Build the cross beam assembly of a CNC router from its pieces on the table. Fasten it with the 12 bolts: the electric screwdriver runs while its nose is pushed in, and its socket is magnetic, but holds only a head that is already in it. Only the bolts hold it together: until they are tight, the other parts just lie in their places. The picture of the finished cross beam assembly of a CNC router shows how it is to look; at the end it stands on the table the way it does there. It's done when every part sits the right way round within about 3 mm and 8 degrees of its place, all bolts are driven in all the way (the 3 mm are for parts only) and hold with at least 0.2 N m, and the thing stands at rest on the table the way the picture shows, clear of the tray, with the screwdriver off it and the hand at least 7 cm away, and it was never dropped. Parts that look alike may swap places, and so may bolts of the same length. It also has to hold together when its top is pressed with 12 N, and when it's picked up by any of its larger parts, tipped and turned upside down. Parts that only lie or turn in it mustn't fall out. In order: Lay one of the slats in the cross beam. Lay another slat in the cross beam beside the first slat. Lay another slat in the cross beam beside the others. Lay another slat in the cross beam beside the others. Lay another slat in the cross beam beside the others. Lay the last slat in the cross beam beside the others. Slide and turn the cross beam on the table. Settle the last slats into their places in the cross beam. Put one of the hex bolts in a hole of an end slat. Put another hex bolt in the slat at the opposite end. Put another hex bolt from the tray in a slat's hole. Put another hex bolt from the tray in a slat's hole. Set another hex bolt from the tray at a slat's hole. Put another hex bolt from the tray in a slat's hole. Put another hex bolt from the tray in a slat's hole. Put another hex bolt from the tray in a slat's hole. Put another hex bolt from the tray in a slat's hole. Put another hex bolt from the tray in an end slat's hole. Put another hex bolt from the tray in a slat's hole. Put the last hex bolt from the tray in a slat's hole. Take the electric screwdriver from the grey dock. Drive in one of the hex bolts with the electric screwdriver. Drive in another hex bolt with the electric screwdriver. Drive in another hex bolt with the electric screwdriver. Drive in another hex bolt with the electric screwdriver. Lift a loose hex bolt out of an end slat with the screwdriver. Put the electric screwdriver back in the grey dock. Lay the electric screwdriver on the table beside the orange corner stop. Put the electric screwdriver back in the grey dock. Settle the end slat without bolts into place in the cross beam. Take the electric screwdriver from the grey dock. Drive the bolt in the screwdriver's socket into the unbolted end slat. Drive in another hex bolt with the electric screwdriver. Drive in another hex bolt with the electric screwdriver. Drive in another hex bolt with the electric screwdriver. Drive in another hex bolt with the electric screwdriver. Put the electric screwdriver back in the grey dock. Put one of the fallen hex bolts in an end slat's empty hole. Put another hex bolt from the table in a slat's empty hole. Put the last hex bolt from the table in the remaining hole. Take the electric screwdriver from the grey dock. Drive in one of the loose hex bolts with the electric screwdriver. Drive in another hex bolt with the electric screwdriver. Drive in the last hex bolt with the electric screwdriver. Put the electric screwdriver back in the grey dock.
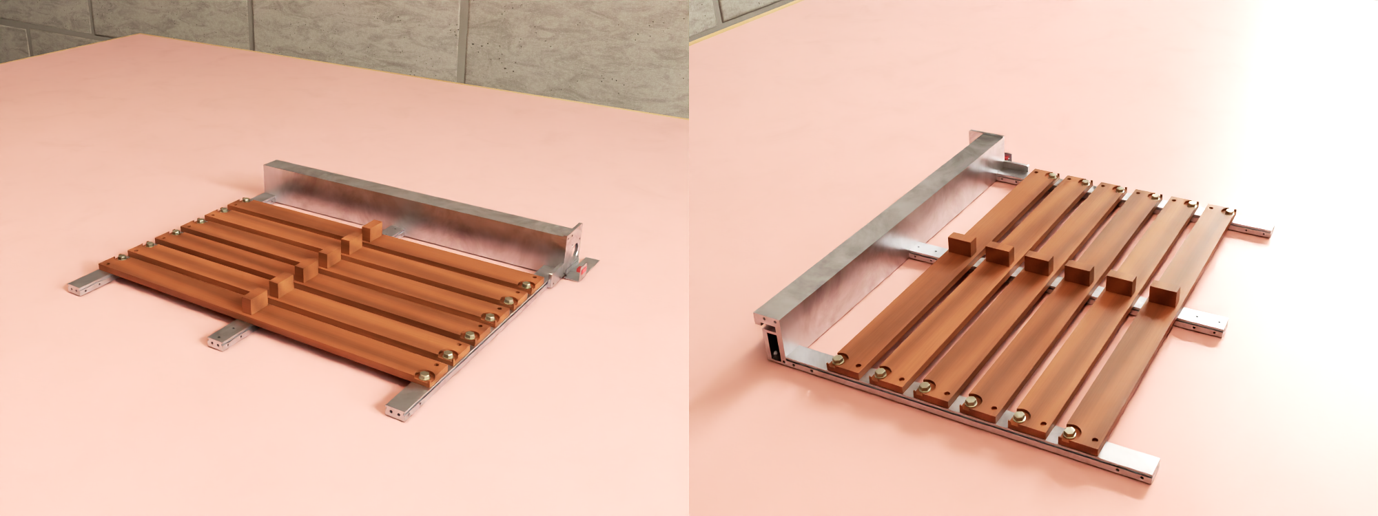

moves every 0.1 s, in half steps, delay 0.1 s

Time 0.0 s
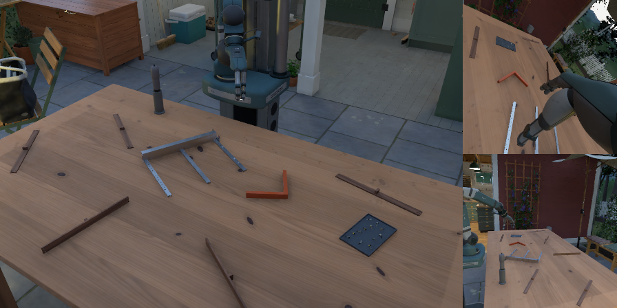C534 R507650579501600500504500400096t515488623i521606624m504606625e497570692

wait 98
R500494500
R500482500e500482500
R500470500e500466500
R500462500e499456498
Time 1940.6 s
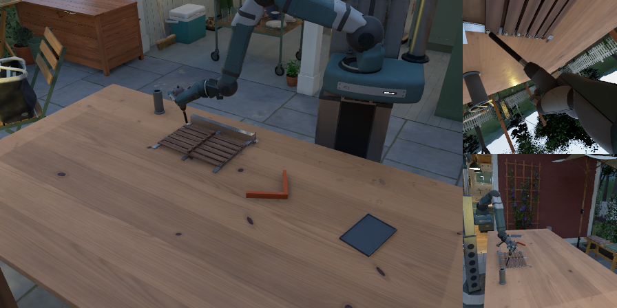C534 R441672625429493570435543437000t535563603i520537568m505535570e527577600

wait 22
R499498503497500499500
R500494516488506502500
R502492529478510505500
R503492535473512505500
R506496536472512506500
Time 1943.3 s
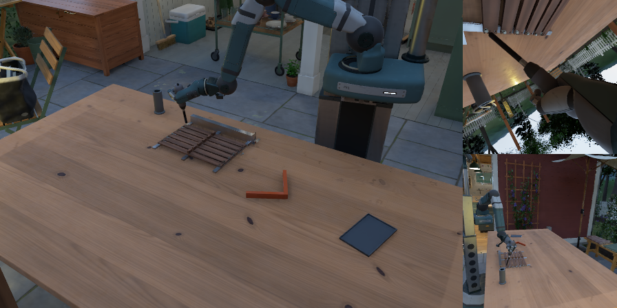C534 R441671629431498573432536437000t535563603i520537568m505535570e528576601

R507496535472512506500
R506496533473512505500
R505498527478510505500
R504498520482508505500
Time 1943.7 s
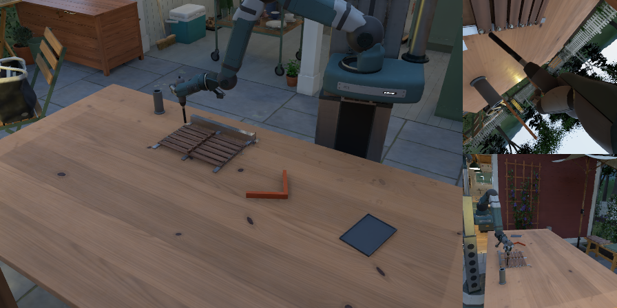C534 R443671636438510578425520437000t535563603i520537568m505535570e529575605

R502498512488504502500
R500498504496502500500
hold
hold
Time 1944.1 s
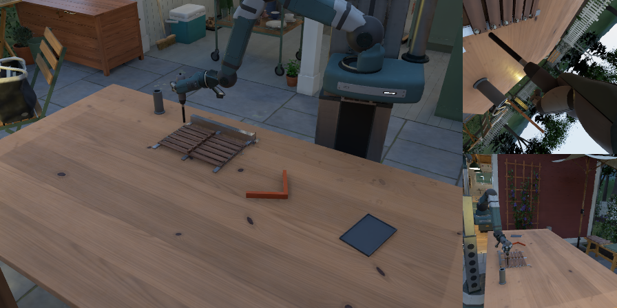C534 R443671640441515579422512439000t535563603i520537568m505535570e530574607

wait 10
Rm500508487
hold
hold
Rm500508486
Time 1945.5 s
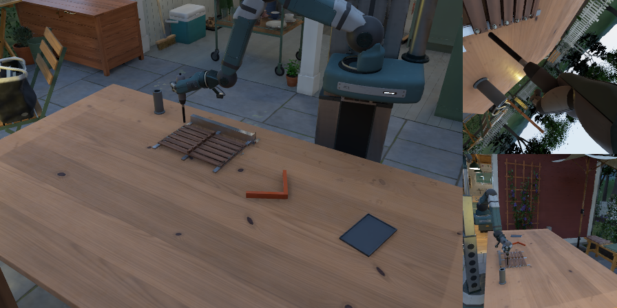C534 R443671640441515579422513439000t535563603i520537568m505535570e530574607

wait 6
R497500490498498501500m501508486
R490504478500496500500
R489508476500496500500
R493510483
R497508490500498500500
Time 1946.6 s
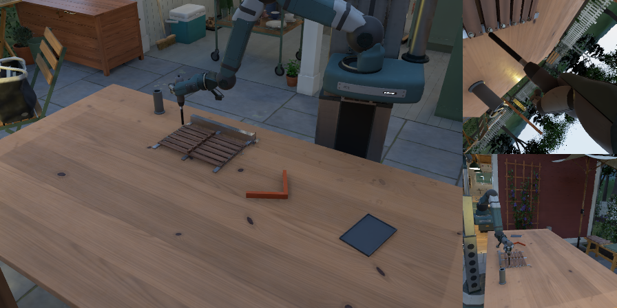C534 R442672636439514578423512437000t535563603i520537568m506535570e529576605

R499506494
R499504498
hold
R500504500m500508485
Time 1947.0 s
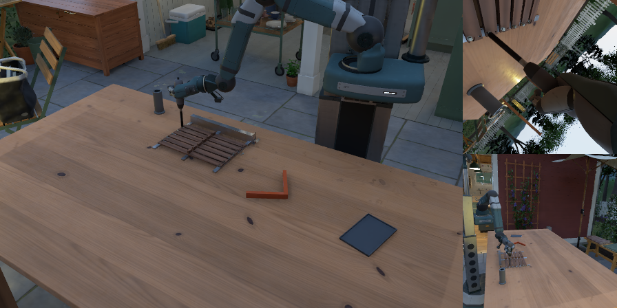C534 R441674635438514577424512437000t535563603i520537568m506535570e528577605

hold
R502504499
hold
hold
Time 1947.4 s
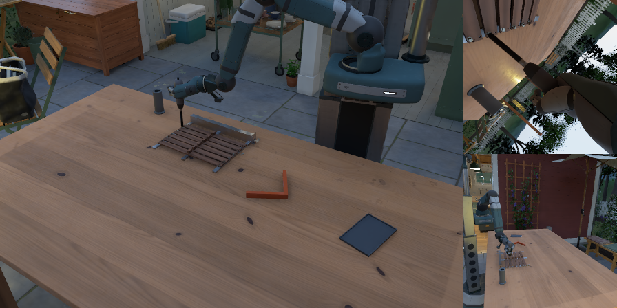C534 R441674635438515577424512437000t535563603i520537568m505535570e528577605

hold
hold
hold
Rm501508485
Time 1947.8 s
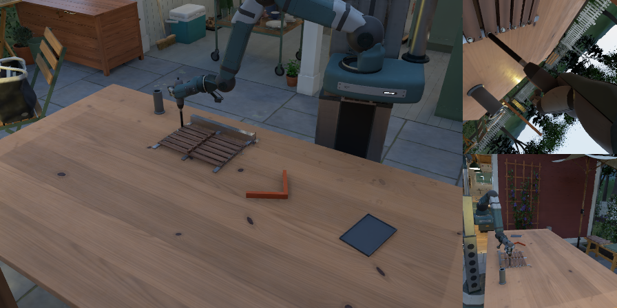C534 R441674635438515577424512437000t535563603i520537568m505535570e528577605

hold
R501500502
R501494502
R502490499
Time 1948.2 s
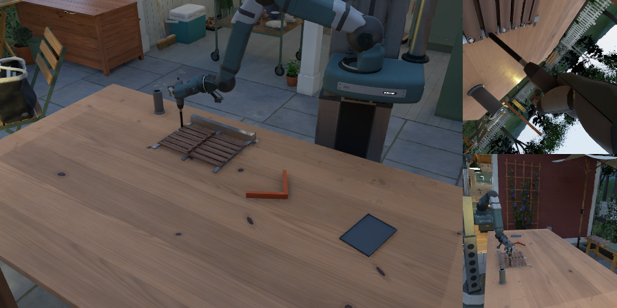C534 R441674635438515577424512437000t535563603i520537568m506535570e528577605

R502486499
R500484500
R500486500
R500492500
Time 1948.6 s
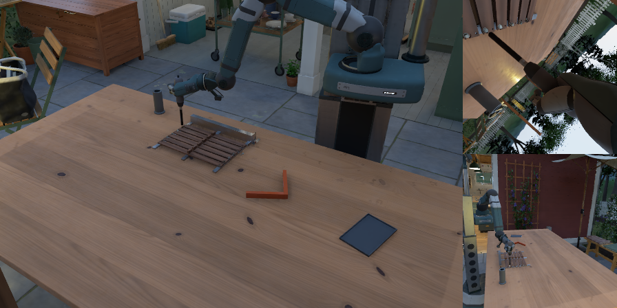C534 R441671635438514577424512437000t535563603i520537568m506535570e529575604

hold
hold
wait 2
R502496504
R508490514497502499500
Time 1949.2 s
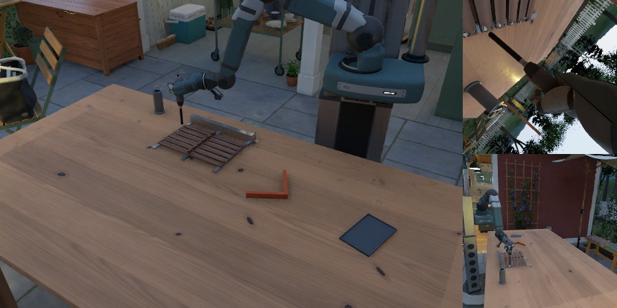C534 R441671635438514577423512437000t535563603i520537568m506535570e529575604

R511492521497504499500
R511502521500504500500
R506510515
hold
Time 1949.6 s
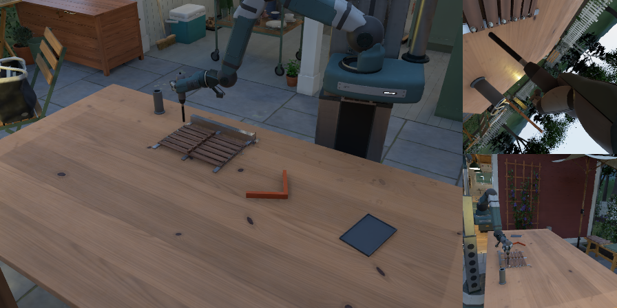C534 R443670639440514579422512439000t535563603i520537568m506535570e530574606

R501500502
R502498499497500499500
R502498499
hold
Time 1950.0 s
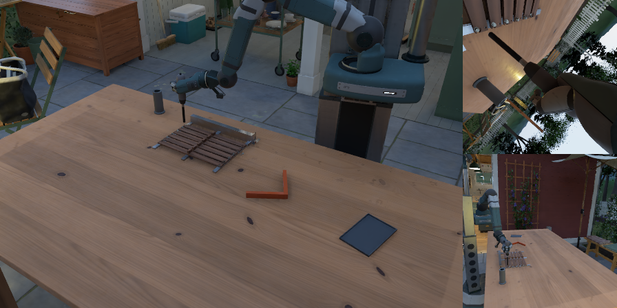C534 R443671640441514579422512439000t535563603i520537568m506535570e530575607

hold
Rm500508485
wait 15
R499500494
R491502480500496500500m501508485
R489504472500494500500
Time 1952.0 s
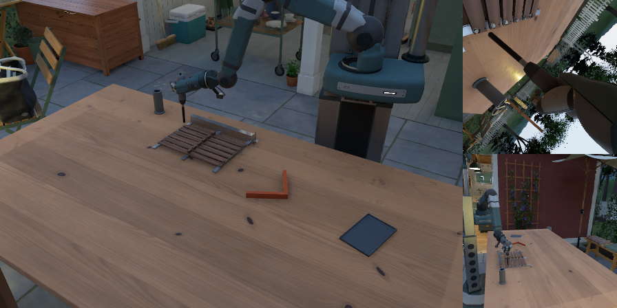C534 R443671639440514579422512439000t535563603i520537568m505535570e530575606

R494508476500496500500
R499510485
R500510491
R500506496
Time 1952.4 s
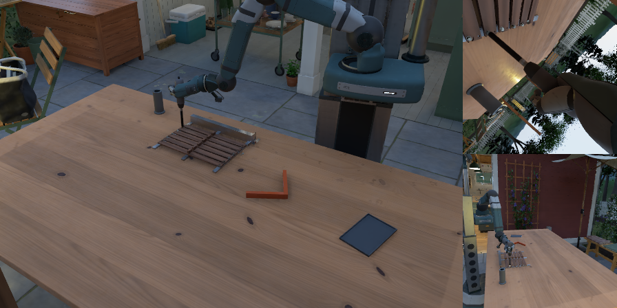C534 R442673635438514577424512437000t535563603i520537568m506535570e528576604

R499504498
R500504500
R500504500500500500500m500508485
hold
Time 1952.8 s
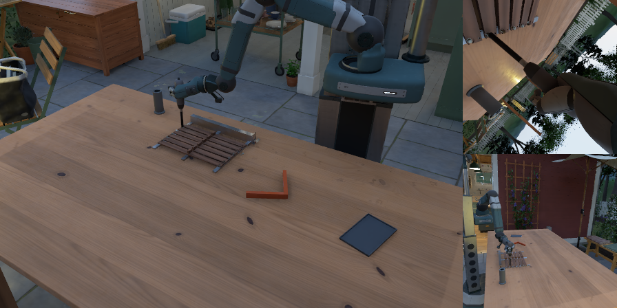C534 R441674634438514577424512436000t535563603i520537568m506535570e528577604

hold
hold
hold
hold
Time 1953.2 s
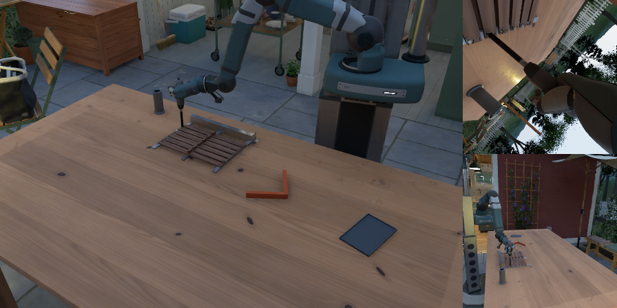C534 R441674634438514577424512436000t535563603i520537568m505535570e528577604

hold
hold
hold
R500500500
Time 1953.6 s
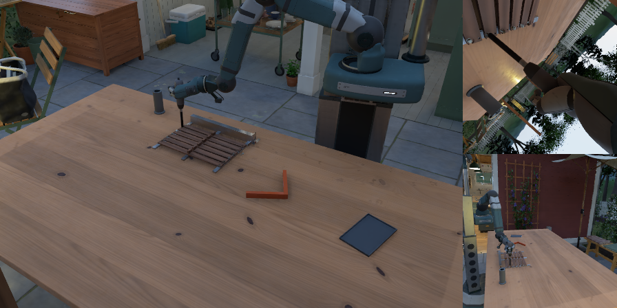C534 R441674634438514577424512436000t535563603i520537568m505535570e528577604

R500498500
R500494500
R500490500m501508485
R500486500
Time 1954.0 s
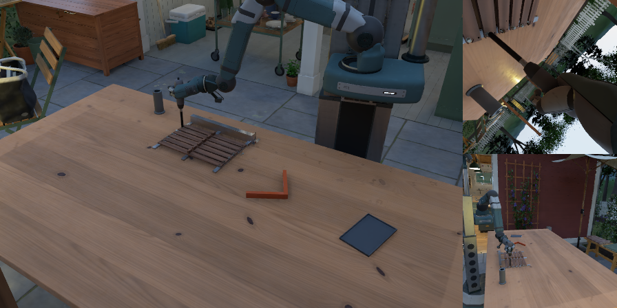C534 R441673634438514577424512436000t535563603i520537568m505535570e528577604

R503484501
R503488501
Ri501509491
R500496500
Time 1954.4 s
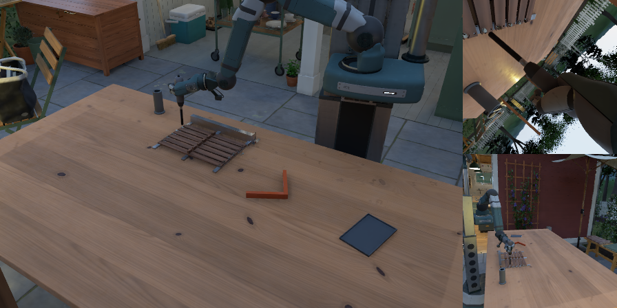C534 R442671634438514577424512437000t535563603i520537568m506535570e529575604

hold
hold
hold
R501498502
R507494512499502498500
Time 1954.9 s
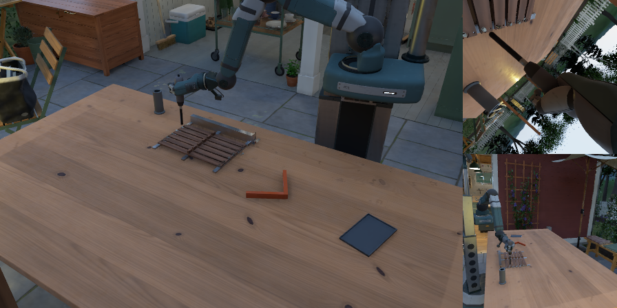C534 R441671635438513577424512437000t535563603i520537568m506535570e529575604

R510492522499504498500
R510500522i500509490
R507510517498504501500
R505508509
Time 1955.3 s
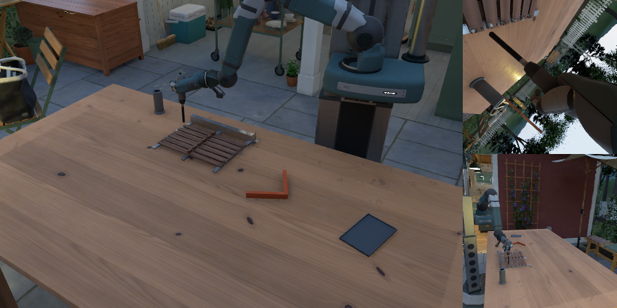C534 R443670639440514579422512439000t535563603i520537568m506535570e530574606

R501502502499500498500
Rm500508485
Ri499509490
hold
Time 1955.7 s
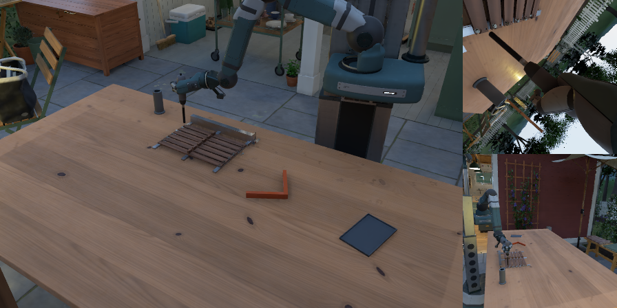C534 R443671639440514579422512439000t535563603i520537568m506535570e530575606

R502498499
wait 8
Ri500509491
hold
Rm500508486
hold
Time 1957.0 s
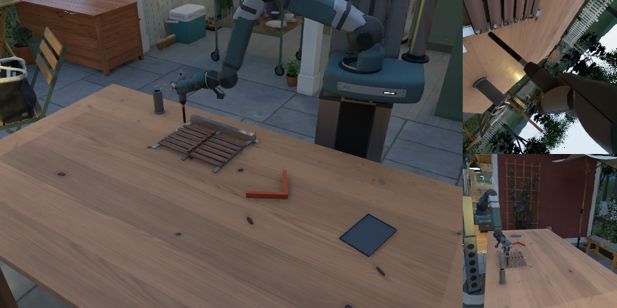C534 R444671639440514579422512439000t535563603i520537568m505535570e530575606

hold
R498498496
R493500483500496500500i501509490
R490504473
R492508477500496500500
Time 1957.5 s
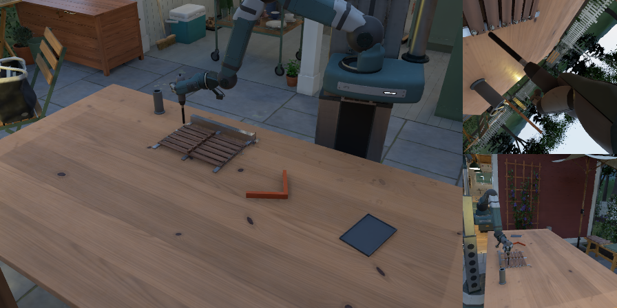C534 R443671637439514578423512438000t535563603i520537568m505535570e529575606

R494510485
R495508491
R497506495
hold
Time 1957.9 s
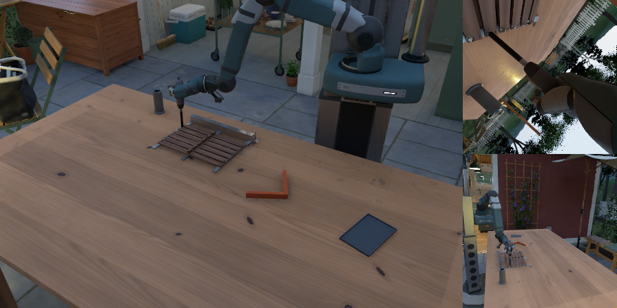C534 R441673634438513577424512436000t535563603i520537568m505535570e528577604

R502502499499500498500
Ri500509490
Rm501508486
hold
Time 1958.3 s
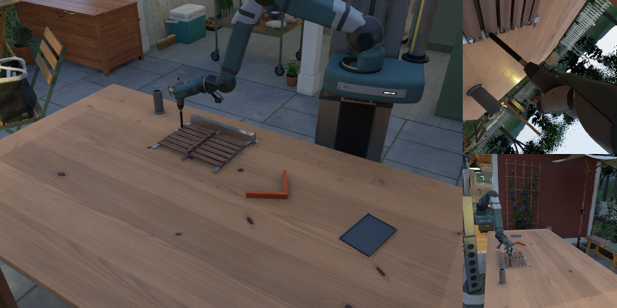C534 R441674634438514577424513436000t535563603i520537568m505535570e528577604

hold
hold
hold
hold
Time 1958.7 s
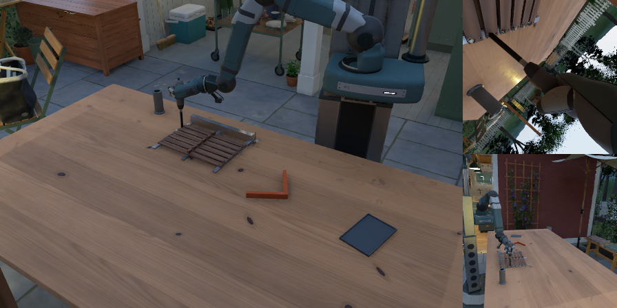C534 R441674634438514577424513436000t535563603i520537568m506535570e528577604

hold
hold
hold
R504498503
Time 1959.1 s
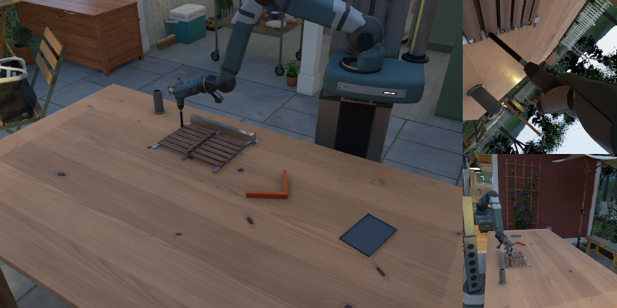C534 R441674634438514577424513436000t535563603i520537568m506535570e528577604

R504498507
R500500509500502500500
R495500507
R493498504
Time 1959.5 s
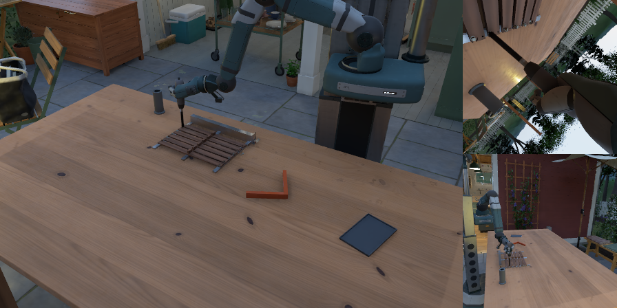C534 R441674636439514578423513437000t535563603i520537568m506535570e528577605

R492498498
R493498492500498500500m500508486
R499500489
R504500491i499509490
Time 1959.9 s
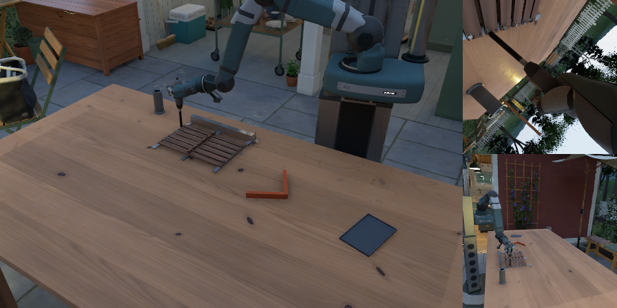C534 R440674635438513577424513437000t535563603i520537568m506535570e528578605

R507498496
R508498502
R503498505
R496498505
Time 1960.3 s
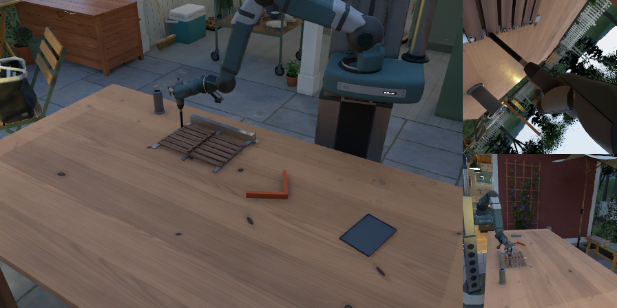C534 R441674635438513577424513437000t535563603i519537568m505535570e528578605

Ri500509490
R501500497
hold
hold
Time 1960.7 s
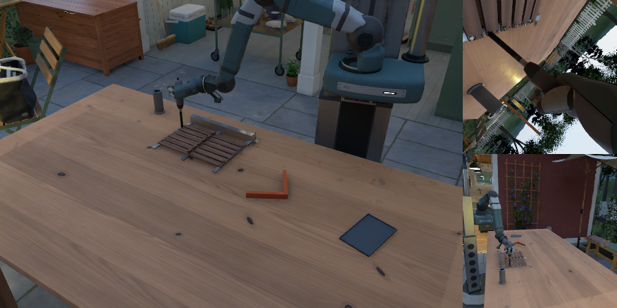C534 R441674635438513577424513437000t535563603i520537568m505535570e528578605

hold
R502500499
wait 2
Ri501509490
hold
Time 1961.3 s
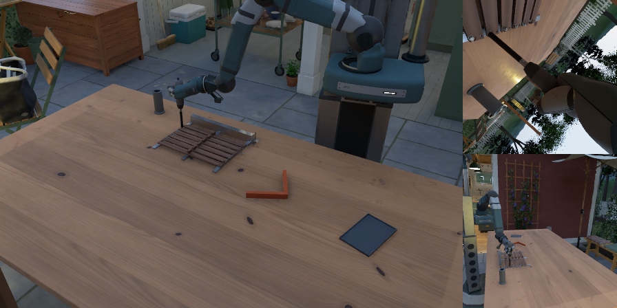C534 R441674635438513577424513437000t535563603i519537568m505535570e528578605

hold
hold
hold
hold
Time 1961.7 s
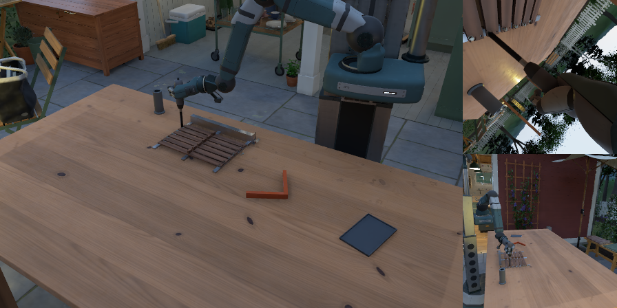C534 R441674635438513577424513437000t535563603i520537568m505535570e528578605

hold
R500502500i500509491
hold
hold
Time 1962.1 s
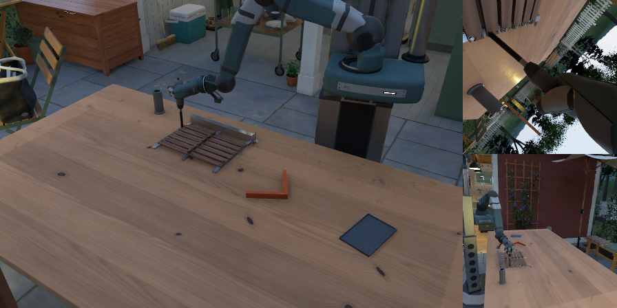C534 R441674635438513577424513437000t535563603i520537568m505535570e528578605

R500502500
hold
R500504500
hold
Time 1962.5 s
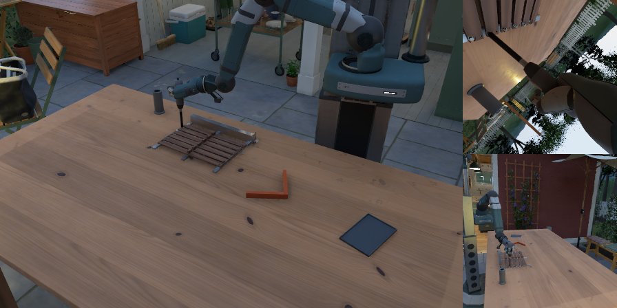C534 R441674635438514577424513437000t535563603i520537568m505535570e528578605

R500498500
hold
R500500500500500500500
hold
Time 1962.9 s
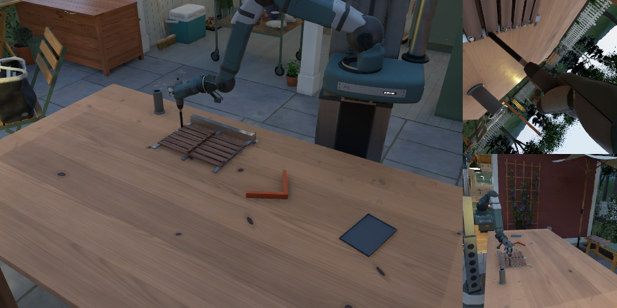C534 R441674635438514577424513437000t535563603i520537568m505535570e528578605

hold
hold
hold
R499500498
R496500497
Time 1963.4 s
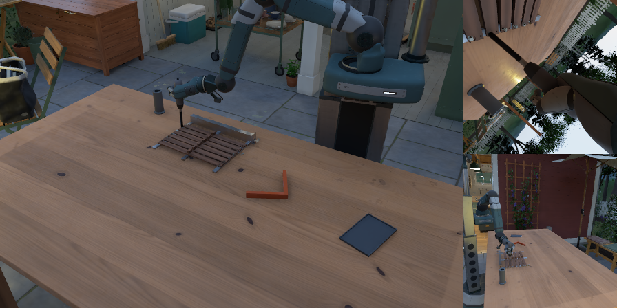C534 R441674635438514577424513437000t535563603i520537568m505535570e528578605

R495500496501498502500
R495500496
R500500500498500501500
R510500506498502501500
